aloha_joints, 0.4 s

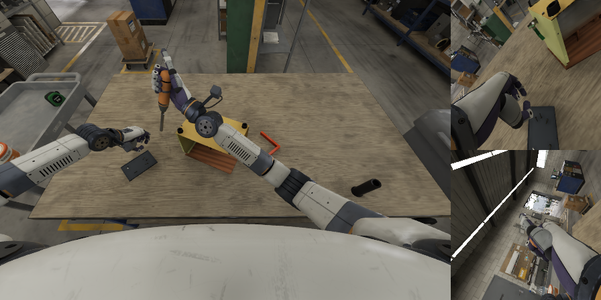R joints 35 0 -53 90 65 4 71, 527 220 459, -11 87 48, 99 11 3, 0, tips 67 95 79, 21 41 78, 5 37 74, -11 34 71, -29 44 75. L joints 28 69 -51 101 60 -36 10, 519 359 116, 2 0 -100, -93 37 -2, 4, tips 17 -33 106, 18 -61 108, 6 -43 74, -10 -40 66, -21 -39 60. Torso joints 782. Base. Head 0 58. Camera 120 0 719, 53 0 -85, 0 -100 0
[0.493, 1.204, -0.899, 1.754, 1.054, -0.623, 0.171, 0.04, 0.017, -0.033, 0.106, 0.018, -0.061, 0.108, 0.006, -0.043, 0.074, -0.010, -0.040, 0.066, -0.021, -0.039, 0.060, 0.617, 0.001, -0.928, 1.578, 1.130, 0.070, 1.231, 0.00, 0.067, 0.095, 0.079, 0.021, 0.041, 0.078, 0.005, 0.037, 0.074, -0.011, 0.034, 0.071, -0.029, 0.044, 0.075, 0.782, 0.000, 0.000, 0.000, -0.001, 1.011]

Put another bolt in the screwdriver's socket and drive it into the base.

[0.364, 1.201, -0.909, 1.655, 0.970, -0.447, 0.229, 0.03, 0.017, -0.033, 0.106, 0.018, -0.061, 0.108, 0.006, -0.043, 0.075, -0.011, -0.040, 0.066, -0.021, -0.039, 0.060, 0.627, 0.043, -1.110, 1.538, 1.128, 0.402, 1.448, 0.00, 0.064, 0.096, 0.080, 0.021, 0.041, 0.073, 0.005, 0.038, 0.068, -0.012, 0.036, 0.066, -0.029, 0.045, 0.074, 0.782, 0.000, 0.000, 0.000, -0.002, 1.011]
